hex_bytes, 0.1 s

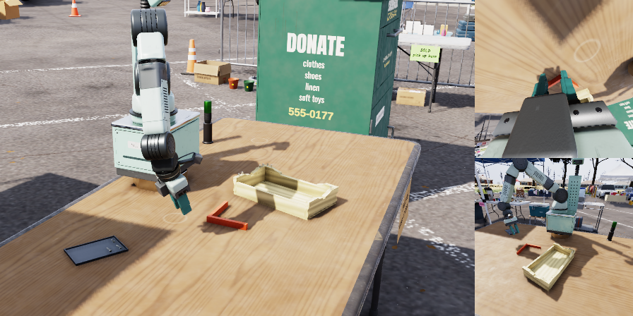R -145 679 1476, 25 92 31, -59 -12 80, 28. Camera 770, 1 34 94, 100 -2 0

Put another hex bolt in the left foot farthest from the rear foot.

8BB7F77D486D83D969B36
